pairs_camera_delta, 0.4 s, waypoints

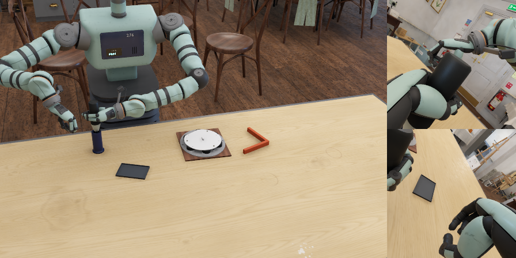R -457 12 1640, -1 85 53, 83 31 -47, 2, tips 14 29 91, 15 50 92, 6 37 62. L -423 -57 1743, -96 -1 27, 24 -49 84, 0, tips 18 -41 101, 18 -49 104, 5 -36 101. Base. Camera 1050, 2 -85 -53

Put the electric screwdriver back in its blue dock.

R: position x=+0 y=+0 z=+0 grip=+1 thumb thumb_x=+0 thumb_y=+0 thumb_z=+0 index index_x=+0 index_y=+0 index_z=+0 middle middle_x=+0 middle_y=+0 middle_z=-1 | L: position x=-1 y=+14 z=+9 rotation rx=-0.1 ry=+0.2 rz=-0.4 thumb thumb_x=+2 thumb_y=-11 thumb_z=-5 index index_x=-1 index_y=+9 index_z=-3 middle middle_x=-1 middle_y=+2 middle_z=-1
